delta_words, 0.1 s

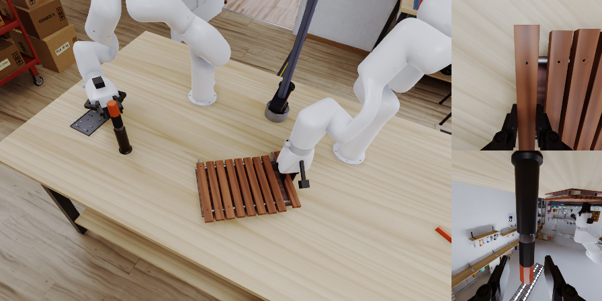R -345 736 750, 53 0 -85, 85 0 53, 52. L 274 813 561, 0 100 0, -98 0 -18, 25. Camera 887, 6 78 62, 100 -8 0

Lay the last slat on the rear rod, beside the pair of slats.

R right 0 L down 10 tipaway 0 close 25
